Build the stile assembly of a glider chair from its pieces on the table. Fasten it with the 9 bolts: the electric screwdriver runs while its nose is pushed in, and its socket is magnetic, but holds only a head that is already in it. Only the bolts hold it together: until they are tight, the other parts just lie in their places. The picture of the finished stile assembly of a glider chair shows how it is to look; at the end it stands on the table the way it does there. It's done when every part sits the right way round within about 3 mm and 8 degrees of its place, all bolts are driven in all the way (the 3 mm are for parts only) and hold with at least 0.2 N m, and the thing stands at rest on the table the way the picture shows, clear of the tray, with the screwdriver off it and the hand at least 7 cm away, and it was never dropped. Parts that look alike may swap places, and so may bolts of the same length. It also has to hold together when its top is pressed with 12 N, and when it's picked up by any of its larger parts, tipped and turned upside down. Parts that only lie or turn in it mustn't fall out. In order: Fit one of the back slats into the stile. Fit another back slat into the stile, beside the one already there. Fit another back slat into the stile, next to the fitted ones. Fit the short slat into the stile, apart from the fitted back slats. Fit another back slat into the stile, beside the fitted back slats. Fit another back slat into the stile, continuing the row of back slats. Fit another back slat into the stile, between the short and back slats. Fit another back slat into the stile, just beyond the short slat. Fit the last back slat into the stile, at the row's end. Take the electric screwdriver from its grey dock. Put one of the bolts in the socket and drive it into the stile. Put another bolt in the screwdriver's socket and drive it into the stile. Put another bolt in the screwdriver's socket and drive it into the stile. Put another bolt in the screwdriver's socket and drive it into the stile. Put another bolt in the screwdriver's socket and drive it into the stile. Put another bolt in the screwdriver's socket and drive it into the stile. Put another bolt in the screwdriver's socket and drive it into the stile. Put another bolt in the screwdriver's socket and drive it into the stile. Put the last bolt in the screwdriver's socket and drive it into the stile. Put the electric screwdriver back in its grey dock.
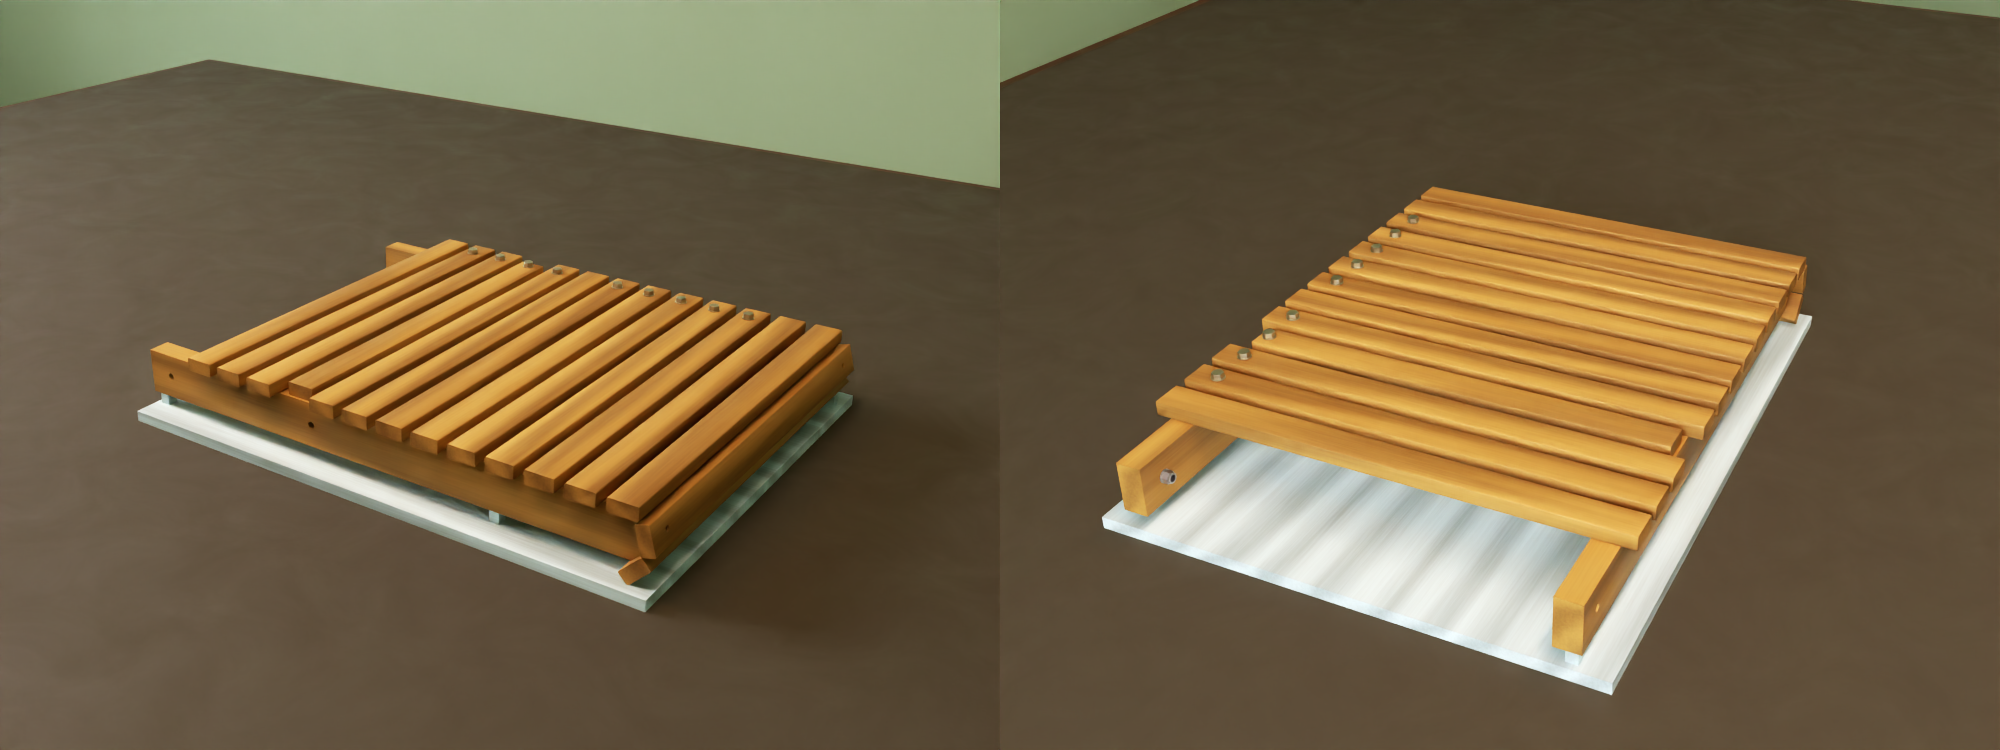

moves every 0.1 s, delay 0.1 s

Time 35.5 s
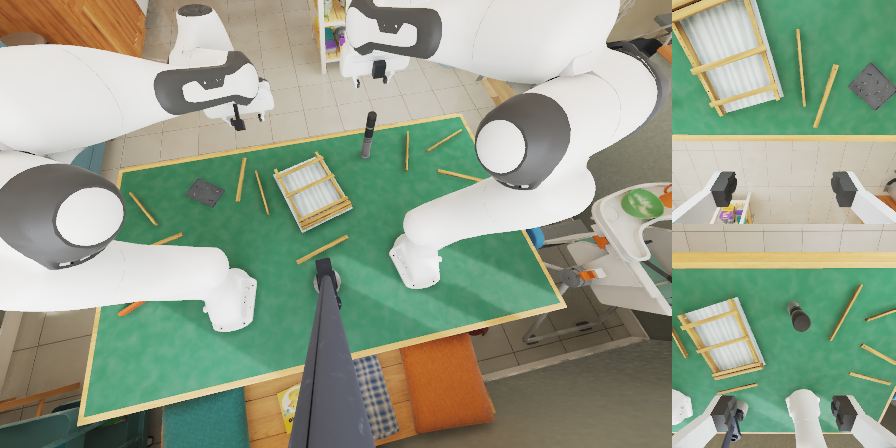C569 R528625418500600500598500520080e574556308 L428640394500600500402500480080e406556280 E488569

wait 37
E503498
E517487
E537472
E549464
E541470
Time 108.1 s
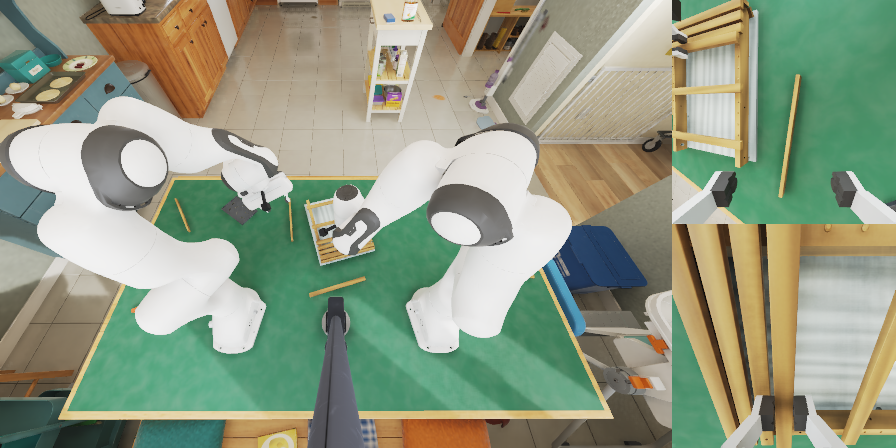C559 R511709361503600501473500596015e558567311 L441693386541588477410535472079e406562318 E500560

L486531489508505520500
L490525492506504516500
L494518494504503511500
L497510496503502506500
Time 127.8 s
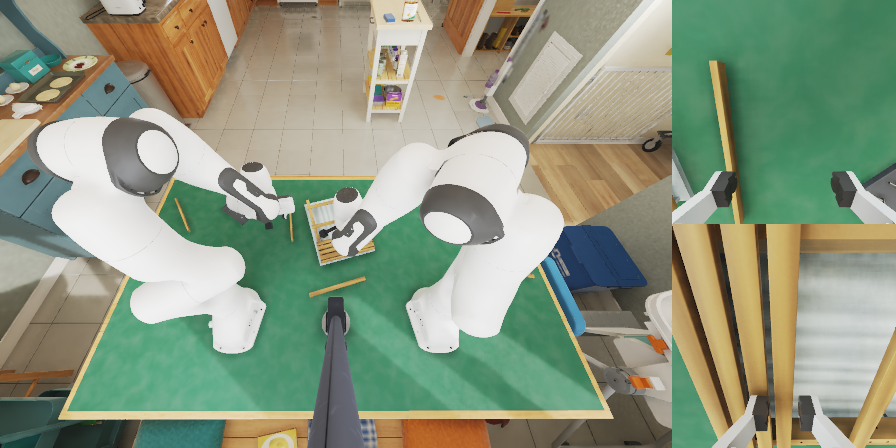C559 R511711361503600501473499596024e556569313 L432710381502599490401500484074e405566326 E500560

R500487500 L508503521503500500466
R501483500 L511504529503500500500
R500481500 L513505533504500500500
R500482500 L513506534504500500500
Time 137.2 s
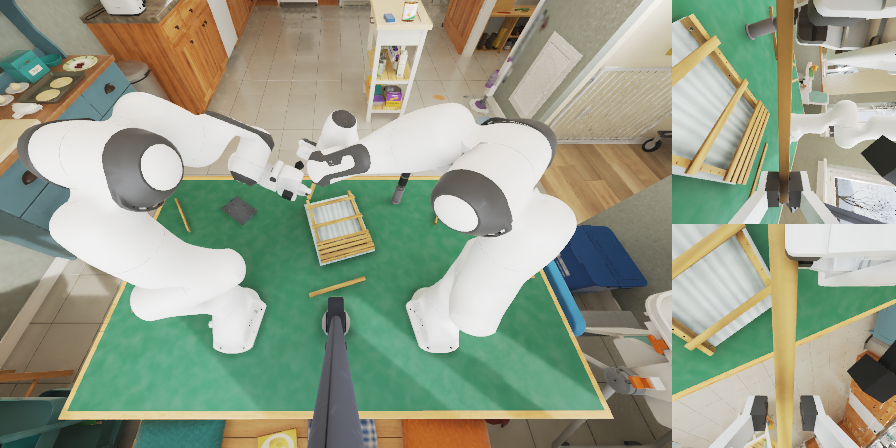C559 R484663410471592525409465522027e562566315 L476669385591534477528407476007e411562318 E500560

R499502501
R499502500
hold
R500501500
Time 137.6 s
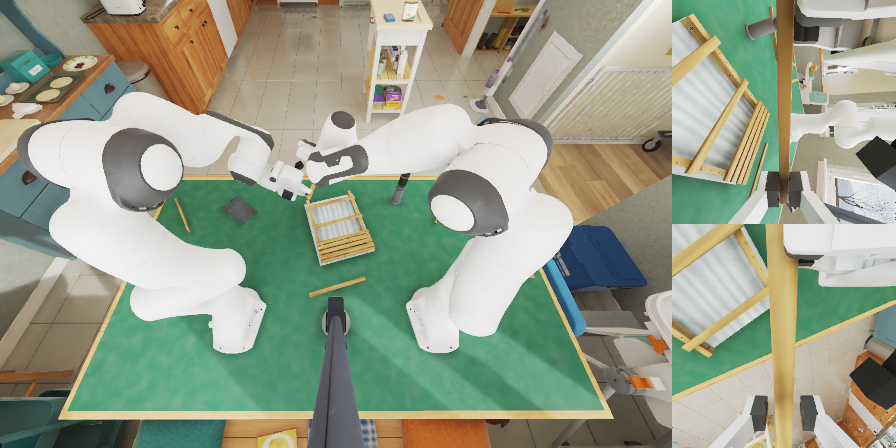C559 R484664410471592525409465522027e561567315 L476669385591534477528407476007e411562318 E500560

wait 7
R500501500
hold
hold
R499500500500499500496
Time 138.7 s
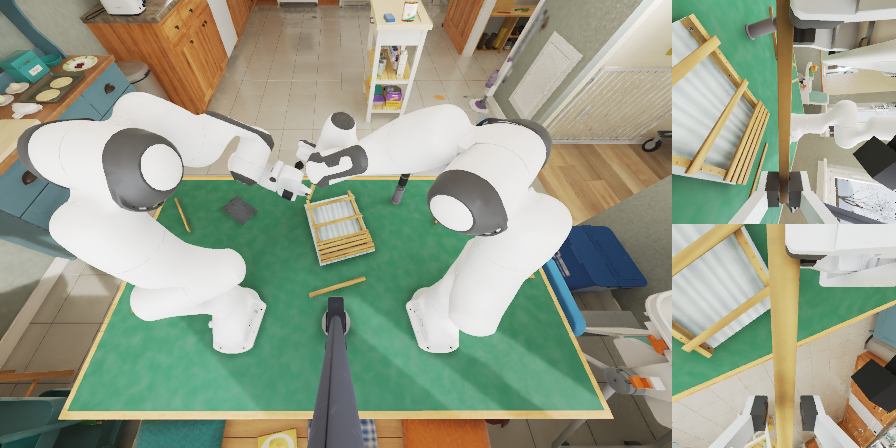C559 R484665410471592525409465522027e561567315 L476669385591534477528407476007e411562318 E500560

hold
R500500500
R501500500500501500496
hold
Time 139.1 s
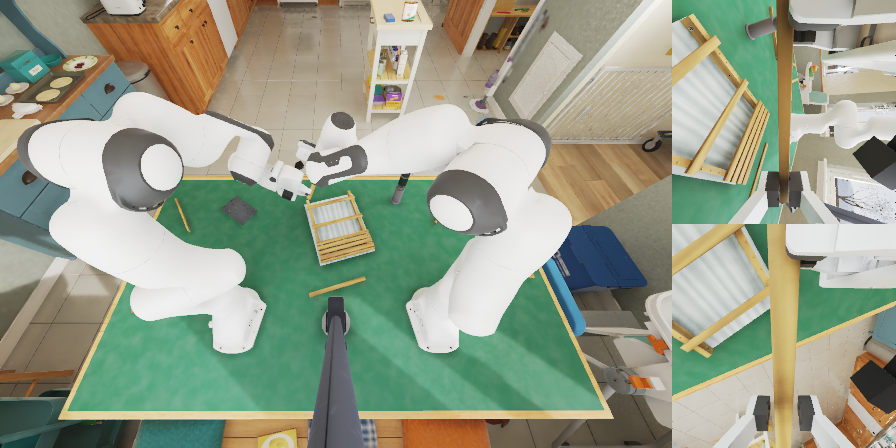C559 R484665410471592525409465521023e561567315 L476669385591534477528407476007e411562318 E500560

R500500500500500500496
hold
R500500500500500500496
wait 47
L500500500500500500523
hold
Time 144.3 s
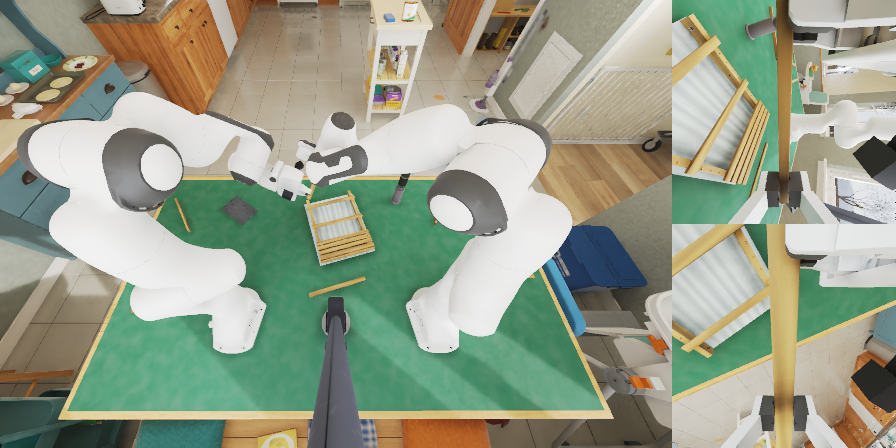C559 R484665410471592525409465522015e561567315 L476669385591534477528407476007e411562318 E500560

hold
hold
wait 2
L499500500
L495498501
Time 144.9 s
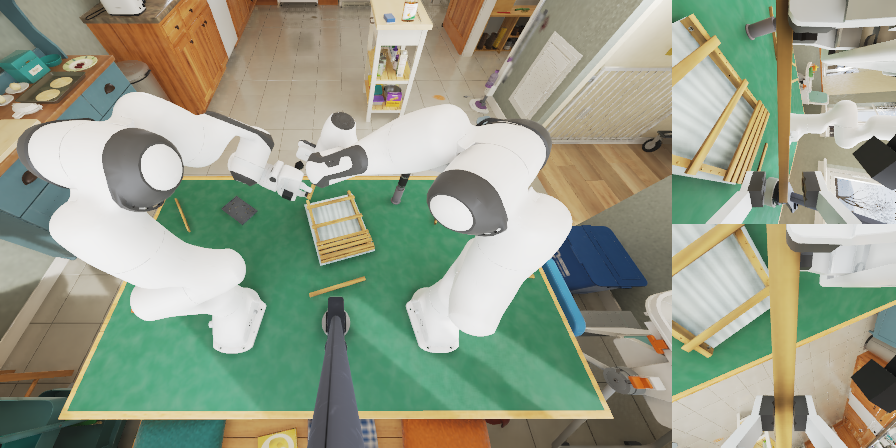C559 R484665410471592525409465522015e561567315 L476669385591534477528407476030e411562318 E500560

L490496503
R500500499499502500500 L483494504
R500500498498505501500 L476493506502501501540
R501500496497509502500 L468495507505502502540
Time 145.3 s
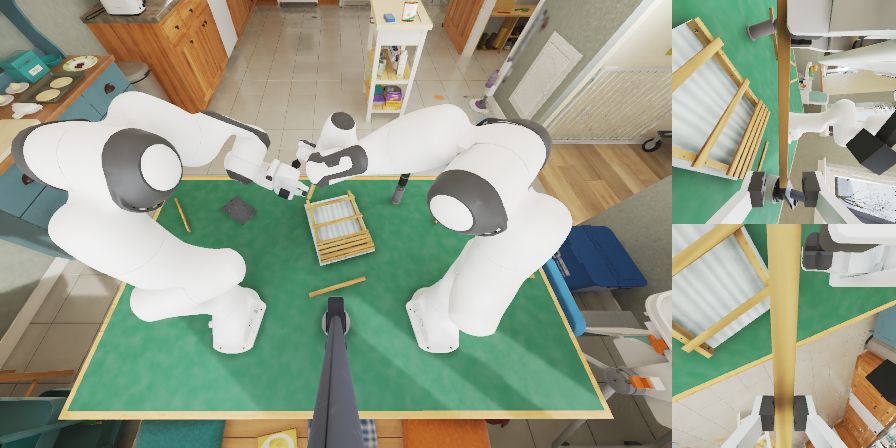C559 R484665410471592525409465522015e561567315 L473668386591534477528407476030e411562317 E500560

R502501494496513503500 L462498507509504503540
R503502492494519505500 L456503505513507504537
R504503491493523506500 L453507504517509505500
R504503491493524506500 L450511503520511506500
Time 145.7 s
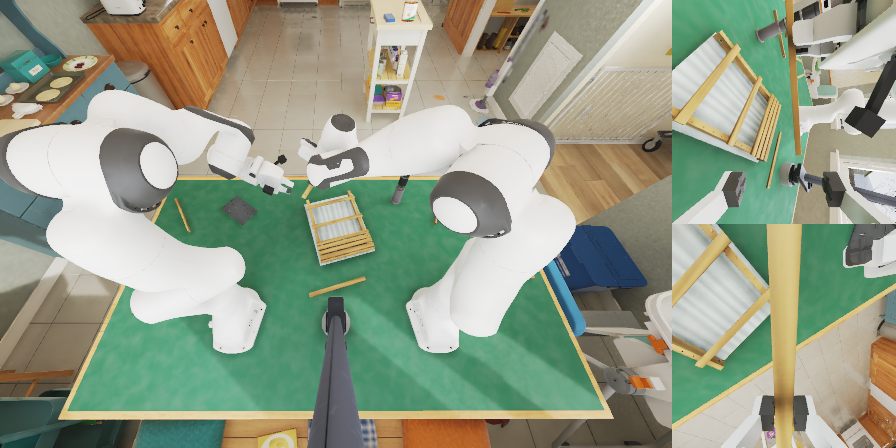C559 R485665408471593524415464539015e562566314 L459666388589539477530411466064e409561315 E500560

R504503490492524505500 L449514503522512507500
R504503489492524505500 L448515503522513508500
R505503490492524505500 L448515503521514508500
R504503489492524505500 L448515503520515509500
